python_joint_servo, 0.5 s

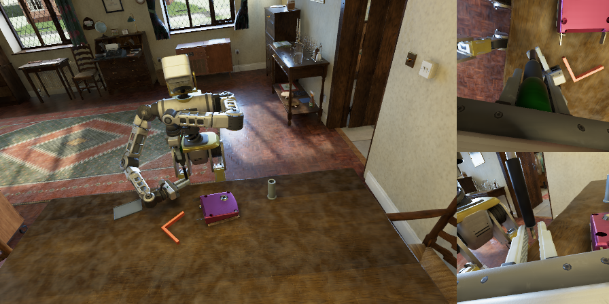R joints 27 31 -47 78 -51 92 -100, 315 -55 115, -55 84 -3, 84 55 -1, 17. L joints 96 6 -81 106 -81 98 6, 310 -50 284, 0 1 -100, 100 -9 0, 34. Torso joints 421. Base. Camera 1372 162 987, -82 2 -57, 10 99 -11
right.servo_j([0.473, 0.544, -0.823, 1.368, -0.888, 1.599, -1.751])
right.gripper.move(0.017)
left.servo_j([1.679, 0.099, -1.407, 1.848, -1.419, 1.715, 0.106])
left.gripper.move(0.034)
torso.move(0.421)
base.move(0.000, 0.000, 0.000)

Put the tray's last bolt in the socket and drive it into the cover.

right.servo_j([0.491, 0.552, -0.815, 1.326, -0.877, 1.640, -1.767])
left.servo_j([1.693, 0.115, -1.388, 1.854, -1.399, 1.730, 0.101])
left.gripper.move(0.024)
